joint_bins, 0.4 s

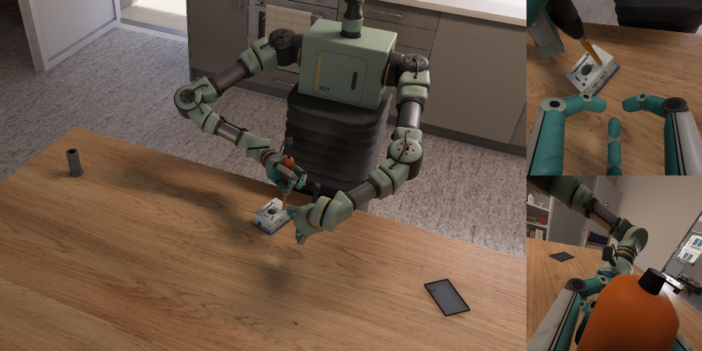R joints 63 43 -102 123 114 44 21, 486 7 199, 61 79 3, 78 -61 -14, 0, tips 0 0 136, -15 -16 79, 1 -1 85. L joints 77 13 -92 51 -90 108 137, 507 25 84, -52 -43 -74, -71 70 10, 26, tips 0 21 133, 18 -10 132, -18 -10 132. Torso joints 345. Base. Camera 1637 313 1158, -74 -27 -61, -37 93 4

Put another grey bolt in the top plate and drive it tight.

125 127 129 125 124 127 131 2 128 128 128 128 128 128 128 128 128 128 128 128 127 128 128 127 47 128 128 128 128 128 128 128 128 128 128 128 128 128
